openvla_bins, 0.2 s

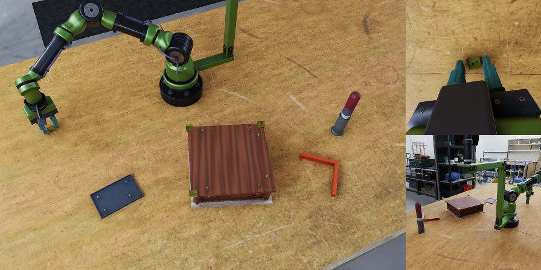R -555 -30 1337, -1 58 81, 81 -47 35, 34. Camera 1097, 1 -58 -81

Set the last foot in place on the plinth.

128 129 129 128 128 128 1
